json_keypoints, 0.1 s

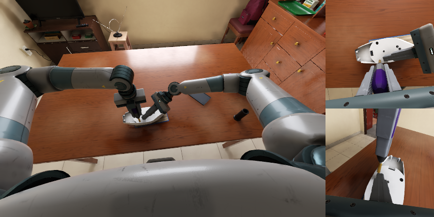R 444 76 60, -30 74 -60, 92 38 1, 0. L 428 106 148, -1 0 -100, 14 -99 0, 29. Base. Camera 120 -7 706, 50 -5 -86, -9 -100 0
{"right": {"points": [480.0, -13.1, 131.4, 434.4, 72.2, 59.6, 452.9, 79.8, 59.8]}, "left": {"points": [428.4, 105.3, 267.9, 430.9, 81.5, 147.8, 424.2, 130.0, 148.0]}, "base": [0.0, 0.0, 0.000]}

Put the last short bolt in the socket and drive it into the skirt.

{"right": {"points": [477.8, -11.6, 121.2, 432.0, 71.9, 47.4, 450.5, 79.5, 47.4]}, "left": {"points": [429.2, 106.4, 265.5, 429.4, 95.8, 145.6, 426.7, 115.6, 145.5]}}
